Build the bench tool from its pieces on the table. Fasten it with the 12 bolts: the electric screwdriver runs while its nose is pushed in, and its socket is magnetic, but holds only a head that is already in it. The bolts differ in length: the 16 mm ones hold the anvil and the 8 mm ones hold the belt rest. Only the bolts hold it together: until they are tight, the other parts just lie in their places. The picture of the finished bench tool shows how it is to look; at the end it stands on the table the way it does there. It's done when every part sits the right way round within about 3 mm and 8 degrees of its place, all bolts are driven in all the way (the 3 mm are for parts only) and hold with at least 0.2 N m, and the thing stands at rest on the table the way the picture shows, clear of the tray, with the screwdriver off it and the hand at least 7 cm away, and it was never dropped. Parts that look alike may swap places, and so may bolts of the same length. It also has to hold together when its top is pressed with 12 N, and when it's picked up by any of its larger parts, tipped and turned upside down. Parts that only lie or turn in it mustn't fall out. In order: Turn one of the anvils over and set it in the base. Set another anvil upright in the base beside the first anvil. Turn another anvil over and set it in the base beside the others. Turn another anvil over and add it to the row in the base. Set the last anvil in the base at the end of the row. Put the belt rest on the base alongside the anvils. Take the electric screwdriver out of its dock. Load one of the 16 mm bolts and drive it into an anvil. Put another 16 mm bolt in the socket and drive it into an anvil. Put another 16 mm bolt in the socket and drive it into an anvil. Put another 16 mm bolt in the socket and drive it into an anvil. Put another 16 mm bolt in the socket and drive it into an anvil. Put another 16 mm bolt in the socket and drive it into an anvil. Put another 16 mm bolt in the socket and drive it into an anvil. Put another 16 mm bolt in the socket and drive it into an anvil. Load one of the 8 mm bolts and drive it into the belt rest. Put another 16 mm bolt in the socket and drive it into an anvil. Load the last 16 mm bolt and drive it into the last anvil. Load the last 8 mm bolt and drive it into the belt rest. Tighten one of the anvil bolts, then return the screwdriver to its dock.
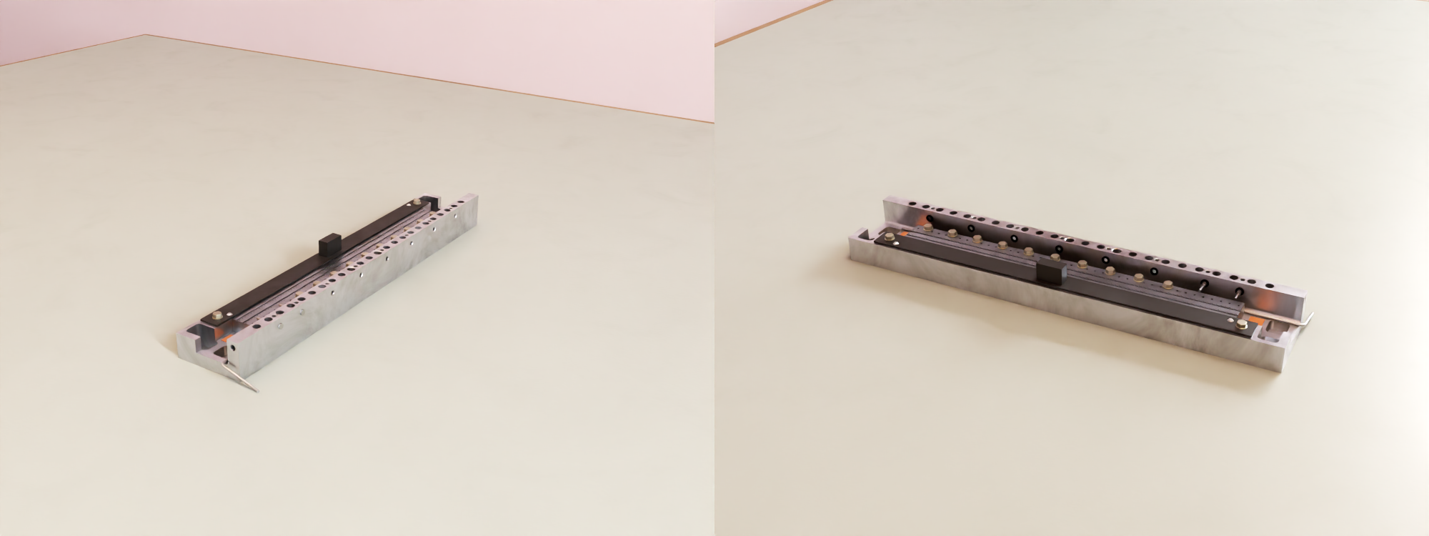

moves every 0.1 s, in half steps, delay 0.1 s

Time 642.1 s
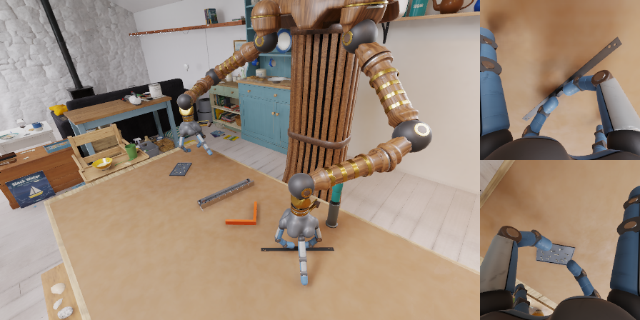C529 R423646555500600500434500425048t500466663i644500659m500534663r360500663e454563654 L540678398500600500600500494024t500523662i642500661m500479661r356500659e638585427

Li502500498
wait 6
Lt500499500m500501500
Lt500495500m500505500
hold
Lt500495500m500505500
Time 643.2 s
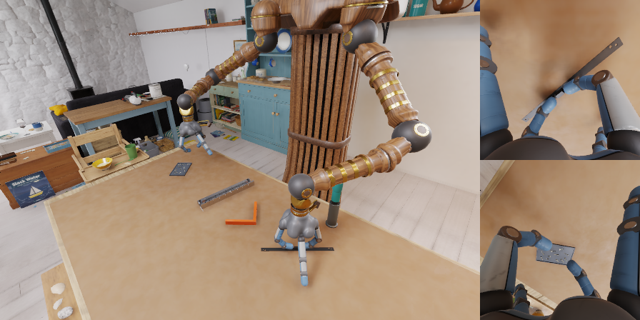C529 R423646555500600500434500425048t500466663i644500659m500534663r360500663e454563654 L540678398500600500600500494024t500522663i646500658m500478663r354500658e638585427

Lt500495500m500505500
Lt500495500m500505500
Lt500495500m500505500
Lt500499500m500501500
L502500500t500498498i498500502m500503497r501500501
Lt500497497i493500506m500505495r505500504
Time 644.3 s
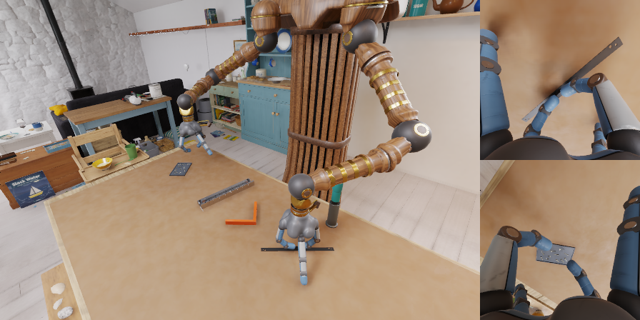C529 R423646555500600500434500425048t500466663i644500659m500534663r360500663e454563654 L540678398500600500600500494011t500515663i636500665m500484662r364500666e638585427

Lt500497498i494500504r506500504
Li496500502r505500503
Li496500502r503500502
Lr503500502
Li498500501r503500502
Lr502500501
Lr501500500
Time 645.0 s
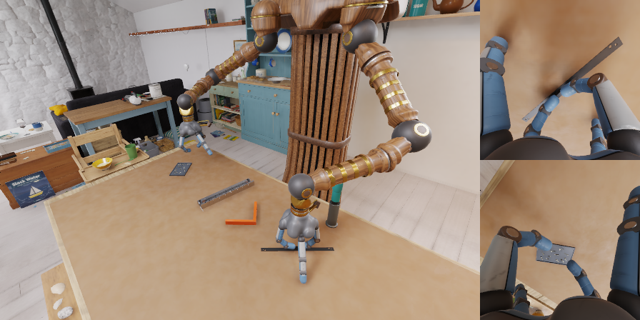C529 R423646555500600500434500425048t500466663i644500659m500534663r360500663e454563654 L540678398500600500600500494011t500515663i626500672m500484663r373500672e638585427

hold
Lr502500501
L500488502
L497468507
L494446509t500496498i498500501m500505497r502500501
L492426512t500496497i495500503m500506496r504500502
L481424525500512500500i494500503r506500503e493472475
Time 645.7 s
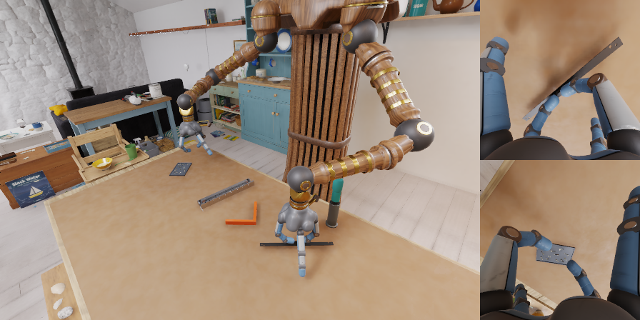C529 R423646555500600500434500425048t500466663i644500659m500534663r360500663e454563654 L539672399500600500600500494011t500515663i625500672m500484663r375500673e639584426

L466436544500530500500i494500503r506500503
L452458563502544500500i495500502r505500502
L444482575502554500500
L442496582502562500500r502500501e439482480
L444498581500562500500i498500501r501500501
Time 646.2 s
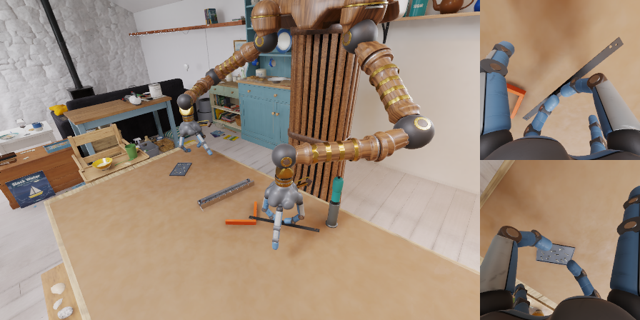C529 R423646555500600500434500425048t500466663i644500659m500534663r360500663e454563654 L527658414499600500591501458011t500515663i617500676m500484663r383500676e633578420

L446500581500562500500
L444502581502562502500
L444502581502560502500r501500500e425484491
L446502581500560502500
L446502583500562502500
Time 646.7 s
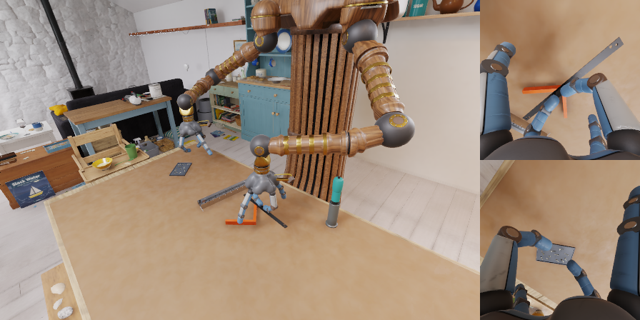C529 R423646555500600500434500425048t500466663i644500659m500534663r360500663e454563654 L511659436500600500552500414011t500515663i615500677m500484663r385500677e615573417

L444500583500562502500
L443500580500560500500
L443502578502560500500e409480513
L443502578502560502500
L443500578500560502500
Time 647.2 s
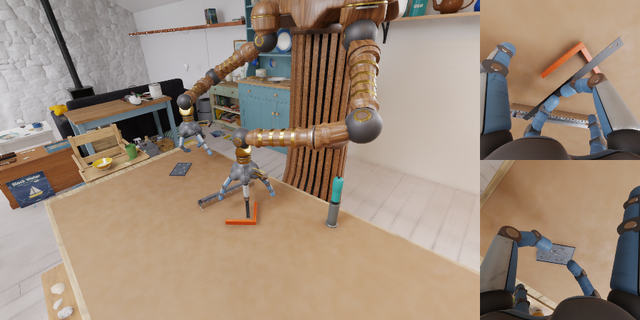C529 R423646555500600500434500425048t500466663i644500659m500534663r360500663e454563654 L495659459501600501495501400011t500515663i615500677m500484663r385500677e591568418

L445500579500562502500
L445498579500562502500
L447498577500560502500e416480536
L447500577502558502500
L451500568502552502500
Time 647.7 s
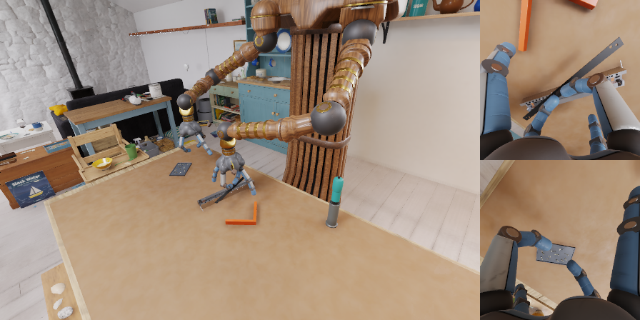C529 R423646555500600500434500425048t500466663i644500659m500534663r360500663e454563654 L479660480501600501440501420011t500515663i615500677m500484663r385500677e567563426

L457500558500546502500
L469508545501536504500
L482520530500522502500
L493526514500512502500e482506520
L499526504
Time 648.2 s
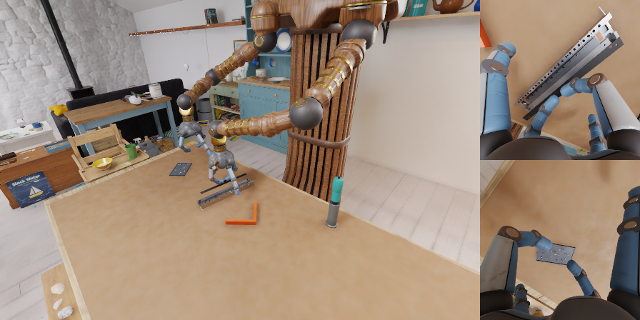C529 R423646555500600500434500425048t500466663i644500659m500534663r360500663e454563654 L469663493501600501417501445011t500515663i615500677m500484663r385500677e552562437

L502518498
hold
hold
hold
hold
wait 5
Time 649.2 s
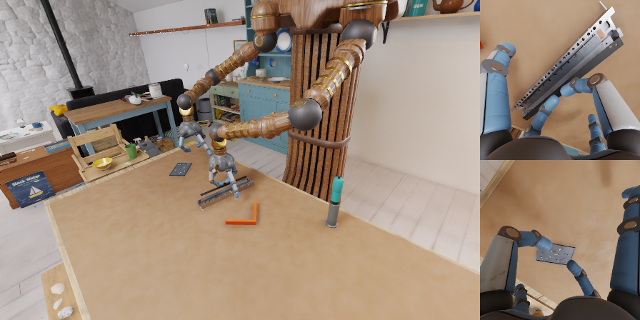C529 R423646555500600500434500425048t500466663i644500659m500534663r360500663e454563654 L469667493500600501416501446011t500515663i615500677m500484663r385500677e552563438

hold
hold
Lt500496498
hold
hold
Lt500496497
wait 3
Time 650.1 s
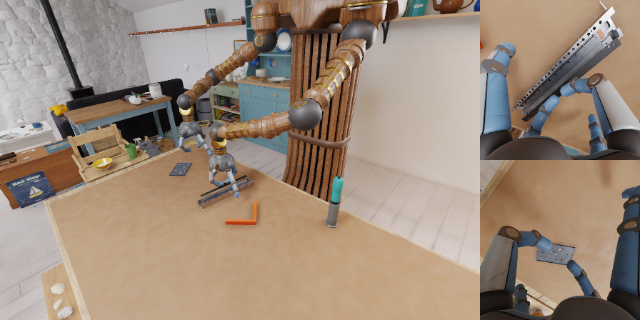C529 R423646555500600500434500425048t500466663i644500659m500534663r360500663e454563654 L469667493500600501416501446011t500515663i615500677m500484663r385500677e552563438

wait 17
L504500501
L504508499
L502518500498500500500
L502520500
L502516500
L504510501
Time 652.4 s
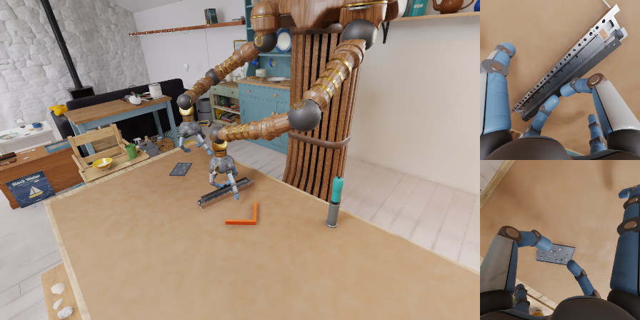C529 R423646555500600500434500425048t500466663i644500659m500534663r360500663e454563654 L469670493500600500416500446011t500515663i615500677m500484663r385500677e551565439

L504504501498500502500
L502502500
L502502500500500500500
L502502502
L502502502
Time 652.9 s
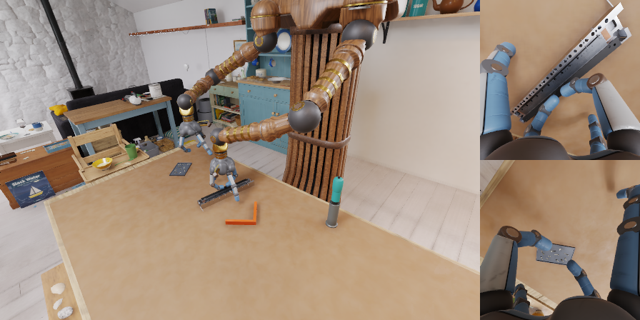C529 R423646555500600500434500425048t500466663i644500659m500534663r360500663e454563654 L469672493500600500416500446011t500515663i615500677m500484663r385500677e552566440

L502502500
hold
L502500500
L502502502
L502502502
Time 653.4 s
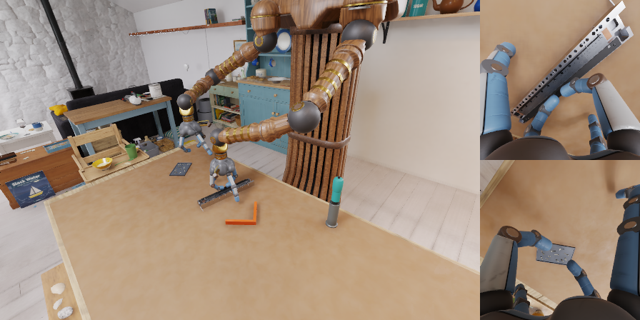C529 R423646555500600500434500425048t500466663i644500659m500534663r360500663e454563654 L469673493500600500416500446011t500515663i615500677m500484663r385500677e551566440

L502502500
hold
hold
hold
Lm500506497
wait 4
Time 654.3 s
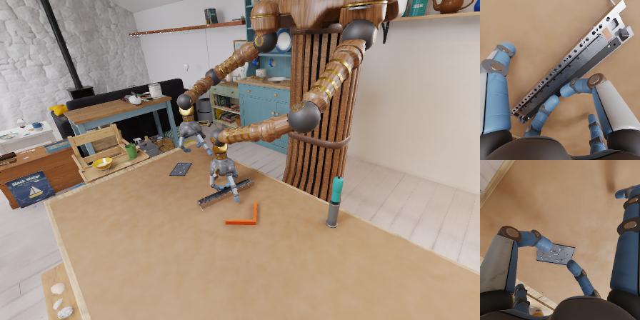C529 R423646555500600500434500425048t500466663i644500659m500534663r360500663e454563654 L468673493500600500416500446010t500514662i615500677m500485662r385500677e551566440

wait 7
Lt500498499i504500498m500504498r496500498
Lt500500499i510500495m500501500r490500495
Lt500502500i514500493m500498500r486500493
Lt500504500i513500493m500496500r487500493
Lt500505501m500495500
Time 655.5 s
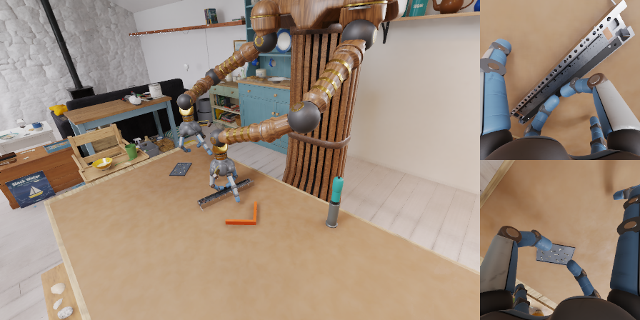C529 R423646555500600500434500425048t500466663i644500659m500534663r360500663e454563654 L469674493500600500416500446011t500515662i624500673m500485662r376500673e551566440

Lt500505501i506500496m500495501r494500496
Li509500493r491500493
Lt500502500i511500492r489500492
Li510500492m500499500r490500493
Li507500495r493500495
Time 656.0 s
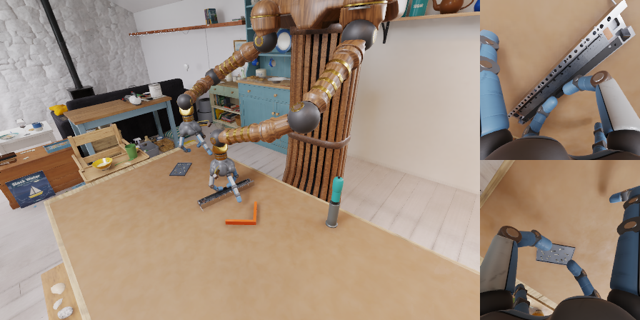C529 R423646555500600500434500425048t500466663i644500659m500534663r360500663e454563654 L469674493500600500416500446023t500521663i638500663m500479663r361500663e551566440

L502496500t500501500i504500497m500499500
L502488502
L502476502t500502500m500498500r499500499
L502462500
L502454500t500502500m500498500e494476489
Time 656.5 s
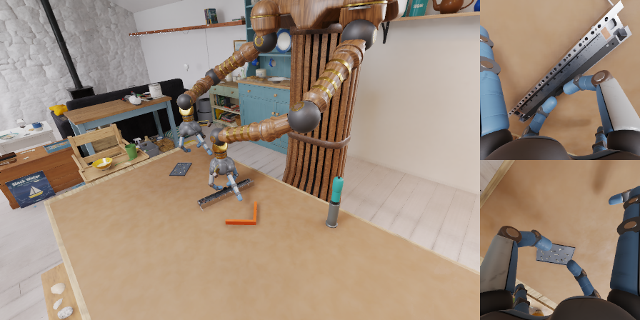C529 R423646555500600500434500425048t500466663i644500659m500534663r360500663e454563654 L468671493500600500416500446025t500523663i646500658m500478663r355500658e552565440

L504460501
L502470500
L502484498
hold
hold
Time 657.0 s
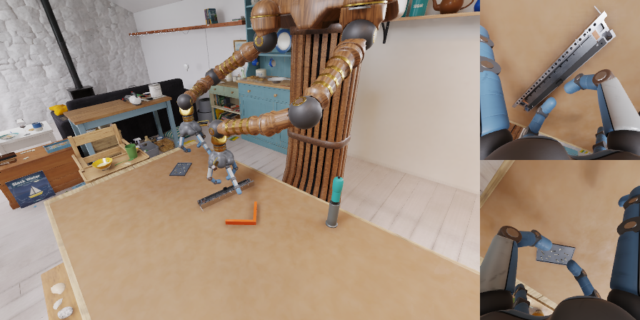C529 R423646555500600500434500425048t500466663i644500659m500534663r360500663e454563654 L468662493500600500416499446029t500525663i646500658m500476663r354500658e551561437

hold
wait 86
Lt500507505i497500502m500493505r503500502
Lt500530516i487500510m500469516r513500510
Lt500558519i475500516m500446518r525500516
Lt500567510i470500516m500432510r530500517
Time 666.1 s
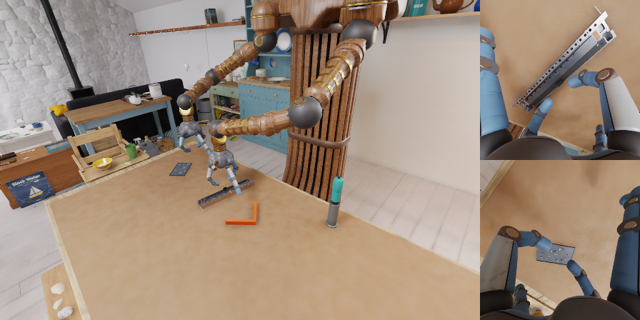C529 R423646555500600500434500425048t500466663i644500659m500534663r360500663e454563654 L468663493500600500416500446067t500544675i638500664m500458675r362500664e551561437

Lt500552500i477500512m500443501r524500512
Lt500529495m500466496
Lt500512497i495500502r505500502
hold
hold
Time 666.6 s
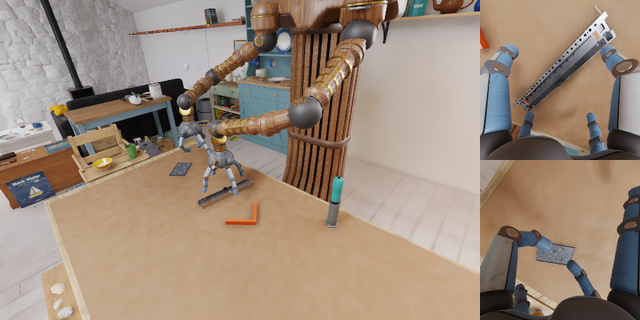C529 R423646555500600500434500425048t500466663i644500659m500534663r360500663e454563654 L468663493500600500416500446195t500609679i610500679m500391679r390500679e551561437

hold
hold
hold
R500502502500506500500t500501500i502500498m500499499 L508494498500496500500t500494500i495500500m500505500r505500500
R495506507500518500500t500504499i500500499m500495498r496500496 L519484492500486500500
R488512511500534502500t500508496i497500502m500488493r499500499e508516498 L532472485500474500500t500491500i491500500m500509500r509500500
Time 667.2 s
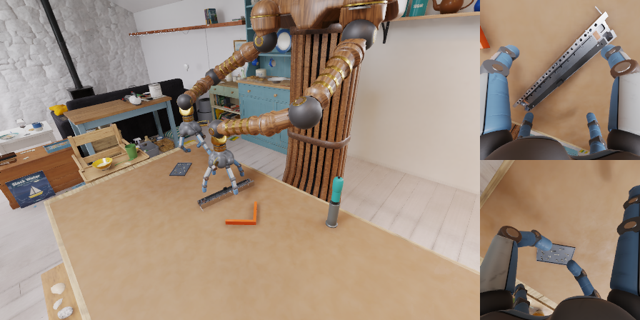C529 R423646555500600500433500426048t500466663i644500659m500533662r360500663e454563654 L469662493500600500417500444195t500608679i608500679m500392679r392500679e552561436

R481516514500548502500t500514492i496500503m500479487r501500501 L544464476500466500500t500493500i497500500m500501500r504500500
R475520518500558502500t500512492i495500504m500481488r504500503 L555456470500458500500t500493502i488500503m500512503r512500503
R472522520500564502500t500514492i496500503m500481489r505500504 L561450469500452500500t500481504i469500504m500532504r531500504e556496457
R470526521503566503500t500507498i495500504m500491498r508500505 L563448468502450500500t500478503i463500503m500538503r536500503
R470526521503568503500t500507499m500493499r507500505 L560448465502450498500t500468500i452500496m500548496r548500496
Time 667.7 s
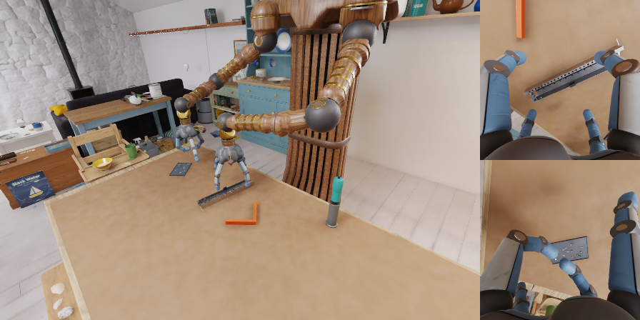C529 R416651560500600500407500464008t500483653i633500668m500510649r365500667e460571654 L481652486499600500441499419164t500593681i590500682m500410682r410500682e564561426

R470526521501568504500t500504502i497500502m500497503r507500505e521538485 L560450465500448498500t500479497i470500494m500529494r530500494
R470526521501568504500t500504502r506500504 L560452467500448498500t500502497i515500497m500485497r485500497
R472526520501566504500t500504501m500496501r501500501 L562452466502448498500t500525498i522500500m500478500r478500500
R472526520501566506500t500505499m500494499e520536479 L564450464502448498500t500518499i519500500m500481500r481500500e562498475
R474524520501566506500t500506497m500493497 L563448462500450498500t500489499i499500499m500502499r502500499
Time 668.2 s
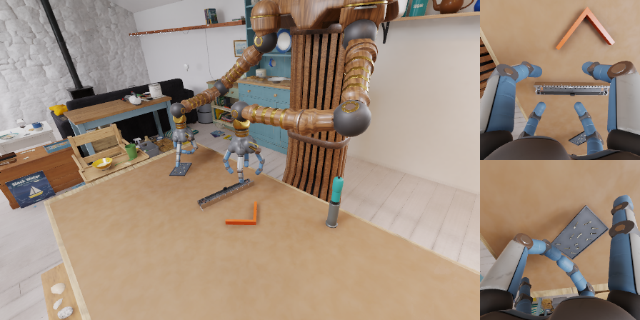C529 R407659565499600502404498528000t500489656i628500672m500506652r376500674e466582650 L497638477499600500486500401123t500576680i566500680m500433680r433500680e583562417

R473520518501560504500t500507497m500492496r497500498 L562450464500450498500
R477518515501552504500e510522479 L562452466502448498500t500496500m500504500r504500500
R480516512501544504500t500508495m500491494 L562450466502448498500t500501500i495500500m500505500r505500500
R486512509501534504500t500506497i499500501m500493497r499500499 L562450464502450498500t500496500i491500500m500509500r509500500e561498487
R491508506501524504500i499500500m500493496r498500499 L562452464500450498500t500488500i488500500m500512500r512500500e556466476
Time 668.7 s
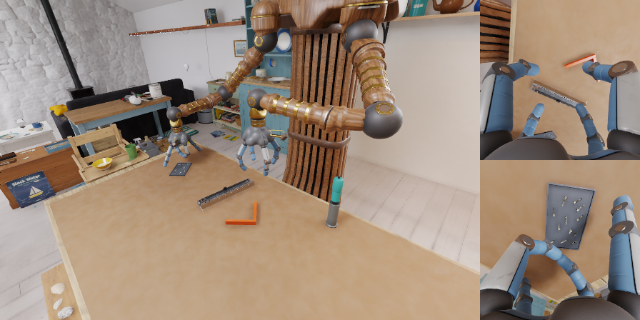C529 R400666570498600504433496574000t500490659i628500672m500505656r374500673e471590645 L513624467498600500535501406118t500572679i565500679m500435679r435500679e603563412

R495504505501516504500t500506496i500500499r497500498 L563452462500448498500t500488500i488500500m500512500r512500500e557454471
Rt500498503i516500488m500507506r482500487 L565450462502448498500t500488500i488500500m500512500r512500500e561438469
Ri519500486 L569454459502454498500t500487500i488500500m500511500r512500500e571448477
L576462455502464498500t500487500i495500500m500505500r505500500
Rt500499501 L582476454502474498500t500494500i495500500m500505500r505500500
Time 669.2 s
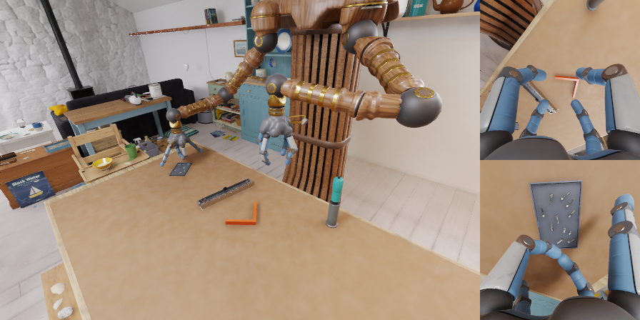C529 R398667571497600505443494582000t500489662i634500668m500509661r364500666e472592644 L530611457498600500574501433082t500554679i548500679m500452679r452500679e622552406

Ri506500495r495500496 L586488451500486498500t500494500r502500500
Rr495500496 L588496451t500495498i492500498m500508498r508500498e607480512
Ri505500496r495500496 L588500453t500488496i483500494m500517494r517500494
Ri505500496r497500497 L588500453t500499500i501500500m500499500r499500500
Ri505500496 L588500451
